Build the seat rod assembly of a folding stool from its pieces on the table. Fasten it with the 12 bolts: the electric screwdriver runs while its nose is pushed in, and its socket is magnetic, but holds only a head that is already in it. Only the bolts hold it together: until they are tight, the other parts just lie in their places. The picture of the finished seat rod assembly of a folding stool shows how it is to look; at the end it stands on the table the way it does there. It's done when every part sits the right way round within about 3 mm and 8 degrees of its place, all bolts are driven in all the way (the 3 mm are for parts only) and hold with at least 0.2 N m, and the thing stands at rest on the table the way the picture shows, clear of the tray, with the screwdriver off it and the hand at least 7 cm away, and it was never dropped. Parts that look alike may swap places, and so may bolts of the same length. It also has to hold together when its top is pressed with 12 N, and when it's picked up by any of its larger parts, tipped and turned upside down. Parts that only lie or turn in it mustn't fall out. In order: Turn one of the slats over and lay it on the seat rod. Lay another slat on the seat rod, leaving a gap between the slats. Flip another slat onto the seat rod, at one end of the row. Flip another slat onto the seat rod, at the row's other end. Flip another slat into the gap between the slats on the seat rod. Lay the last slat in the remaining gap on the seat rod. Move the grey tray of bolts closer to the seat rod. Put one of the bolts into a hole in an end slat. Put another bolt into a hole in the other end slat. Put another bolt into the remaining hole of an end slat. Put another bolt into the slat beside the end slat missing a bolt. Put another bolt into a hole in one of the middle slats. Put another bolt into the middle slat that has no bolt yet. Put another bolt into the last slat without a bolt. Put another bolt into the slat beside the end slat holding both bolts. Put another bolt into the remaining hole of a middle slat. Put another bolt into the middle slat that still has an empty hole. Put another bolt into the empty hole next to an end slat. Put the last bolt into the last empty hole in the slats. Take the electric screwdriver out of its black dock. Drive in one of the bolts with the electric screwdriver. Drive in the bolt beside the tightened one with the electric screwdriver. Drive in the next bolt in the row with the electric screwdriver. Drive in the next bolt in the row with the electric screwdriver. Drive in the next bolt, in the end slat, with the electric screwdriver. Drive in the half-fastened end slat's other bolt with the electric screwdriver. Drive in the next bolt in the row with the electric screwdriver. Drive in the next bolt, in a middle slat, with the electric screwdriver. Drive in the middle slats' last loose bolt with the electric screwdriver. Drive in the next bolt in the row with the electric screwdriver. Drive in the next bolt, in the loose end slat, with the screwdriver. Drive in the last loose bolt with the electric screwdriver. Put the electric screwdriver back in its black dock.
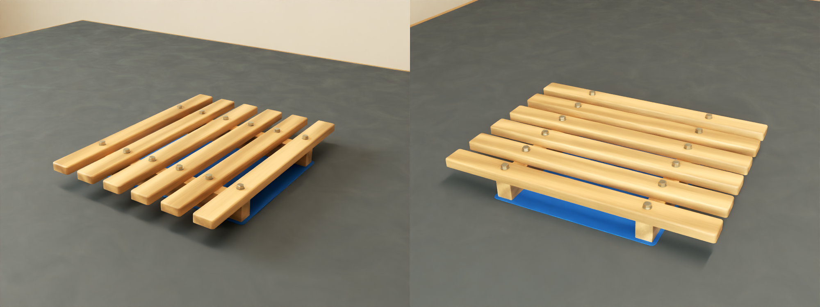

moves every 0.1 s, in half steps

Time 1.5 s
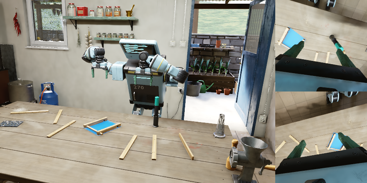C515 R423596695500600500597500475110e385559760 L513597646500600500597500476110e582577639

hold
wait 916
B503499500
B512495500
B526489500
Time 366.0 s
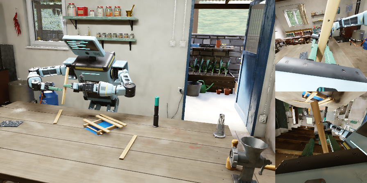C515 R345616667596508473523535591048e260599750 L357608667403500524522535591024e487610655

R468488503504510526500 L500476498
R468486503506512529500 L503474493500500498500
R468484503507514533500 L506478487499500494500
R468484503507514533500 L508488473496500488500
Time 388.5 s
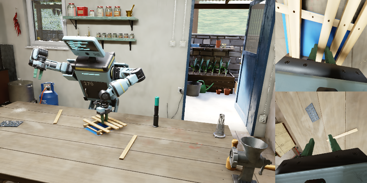C515 R300596673489591459522542588048e262573753 L442669625500600499568501573024e503581659

L500500500
L500498500
hold
L500500500
L500504500
L500508502
L500510500
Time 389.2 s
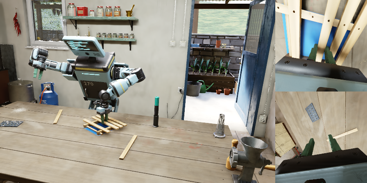C515 R300596673489591459522542588048e262572753 L442669625500600499568501573024e503581659

L500512500
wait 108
L500508502
L500502500
L500492500
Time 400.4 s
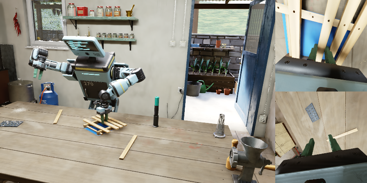C515 R300596673489591459522542588048e262573753 L442669625500600499568501573024e503581659

L500478498
L495468493
L488466486
L476468475
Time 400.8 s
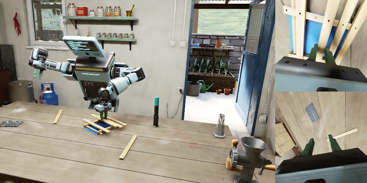C515 R300596673489591459522542588048e262573753 L440663623500600500568501573024e503579659

L464470463
L452476451
L445484443e429498474
Re500500500 L447494443
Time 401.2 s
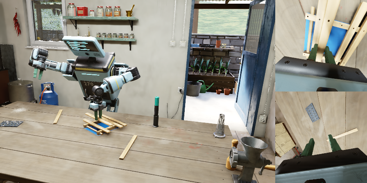C515 R300596673489591459522542588048e262574753 L430658613500600500568500573024e491578654

L454502450e436512479
L462508459
L476528475
L485516482498498500500
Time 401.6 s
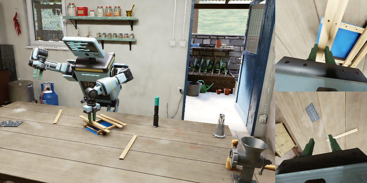C515 R300596673490591459522542588048e262573753 L422659604500600500568500573024e479581651

L495518495
L500514498
L500510500
hold
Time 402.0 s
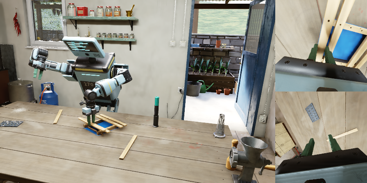C515 R300596673489591459522542588048e262573753 L421663603500600499568500574024e478583650

L500502500
hold
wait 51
L500502500
L500508500
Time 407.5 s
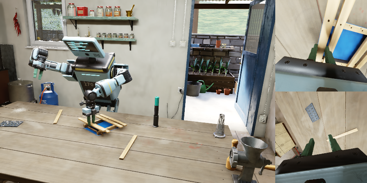C515 R300596673490591459522542588048e262573753 L421663603500600499568500574024e478583650

L500516500500502498500
L500520500
L500520500
L500518500
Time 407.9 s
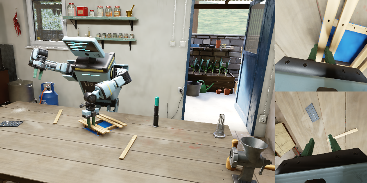C515 R300596673490591459522542588048e262573753 L421668603501600499568500573024e477586650

L500514500
L500510498
L500508498
L500508500
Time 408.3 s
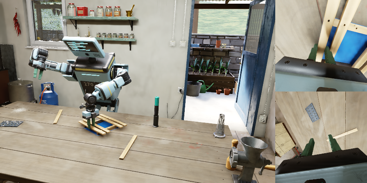C515 R300596673489591459522542588048e262573753 L421669603501600499568500573024e476587650

L502510500
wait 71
L500506500
L500502500500500500515
L500502500500500500505
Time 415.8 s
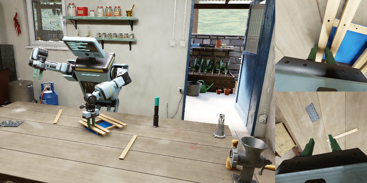C515 R300596673490591459522542588048e262573753 L421669603501600499568500573033e476587650

L500500500
L500494502
L500488500
L502480500
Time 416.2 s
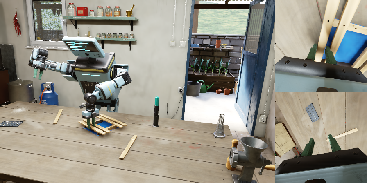C515 R300596673489591459522542588048e262573753 L421668603501600499568500573029e477586650

L502474500
L500468500
L498464500500500500515
L498460502
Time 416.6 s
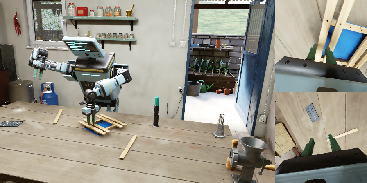C515 R300596673490591459522542588048e262573753 L421661603501600499568500573035e478583651

L498462502
L500468500
L502478500
L502488500
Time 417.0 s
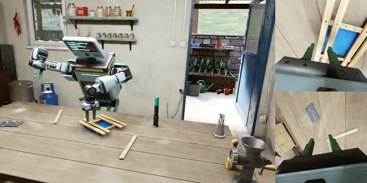C515 R300596673490591459522542588048e262573753 L421654603501600499568500573044e479579651

L500496500
hold
hold
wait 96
R500496500
